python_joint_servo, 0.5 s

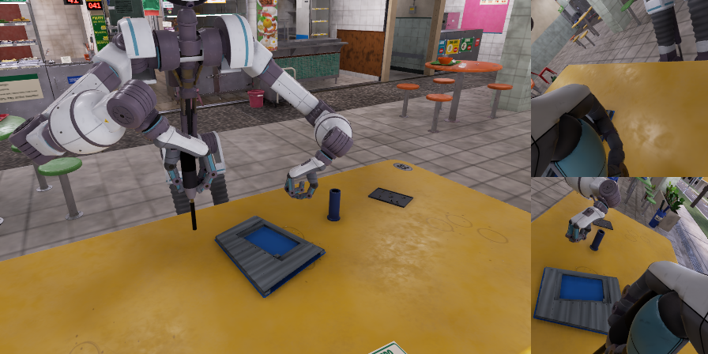R joints 70 45 -43 99 89 -85 -37, 677 -185 1054, -4 -4 -100, 17 98 -5, 24, tips 21 31 153, 34 74 155, 9 77 154. L joints 33 47 -26 106 89 -86 -89, 512 238 825, 11 -11 -99, 46 89 -5, 0, tips 25 -51 133, 28 -67 135, 9 -56 81. Torso joints 519. Base. Camera 1529 -368 1458, -83 38 -42, 43 90 -3
right.servo_j([1.229, 0.786, -0.758, 1.729, 1.561, -1.478, -0.643])
right.gripper.move(0.024)
right.move_thumb(0.021, 0.031, 0.153)
right.move_index(0.034, 0.074, 0.155)
right.move_middle(0.009, 0.077, 0.154)
left.servo_j([0.568, 0.827, -0.456, 1.855, 1.555, -1.500, -1.558])
left.gripper.move(0.000)
left.move_thumb(0.025, -0.051, 0.133)
left.move_index(0.028, -0.067, 0.135)
left.move_middle(0.009, -0.056, 0.081)
torso.move(0.519)
base.move(0.000, 0.000, 0.000)

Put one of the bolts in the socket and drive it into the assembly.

right.servo_j([1.229, 0.786, -0.757, 1.731, 1.562, -1.479, -0.641])
right.gripper.move(0.009)
right.move_thumb(0.025, 0.063, 0.142)
right.move_index(0.031, 0.057, 0.148)
right.move_middle(0.008, 0.062, 0.148)
left.servo_j([0.540, 0.765, -0.411, 1.806, 1.597, -1.407, -1.920])
left.move_thumb(0.025, -0.053, 0.132)
left.move_index(0.029, -0.063, 0.133)
left.move_middle(0.009, -0.056, 0.080)
